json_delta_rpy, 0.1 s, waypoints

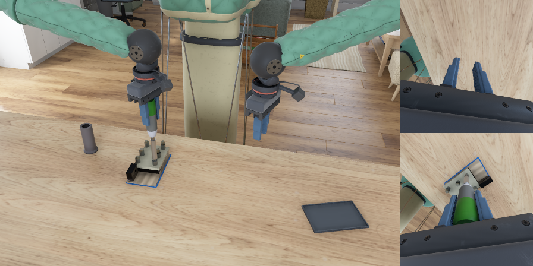R 618 -10 203, -1 0 -100, 94 -34 -1, 31. L 589 295 185, 0 0 -100, 94 -34 0, 26. Base. Camera 1413 334 721, -81 -21 -55, -24 97 0

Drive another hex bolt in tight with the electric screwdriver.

{"right": {"position": {"x": -2.3, "y": -0.7, "z": 0.1}, "rotation": {"roll": 0.2, "pitch": -0.7, "yaw": 0.0}, "grip": 0.00}, "left": {"position": {"x": -0.2, "y": -0.2, "z": 0.2}, "rotation": {"roll": 0.1, "pitch": 0.1, "yaw": -0.9}}, "base": {"forward": 0.0, "left": -0.4, "turn_left": 0.0}}
